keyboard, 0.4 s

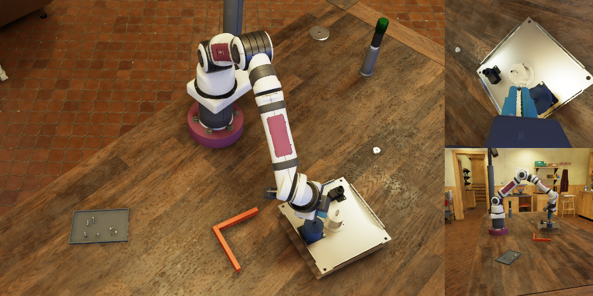R 259 988 569, 45 85 27, -27 42 -87, 6. Camera 1880, 1 79 61, 100 -2 0

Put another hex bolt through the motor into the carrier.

> a11 s20 k16 q28 j4 x2
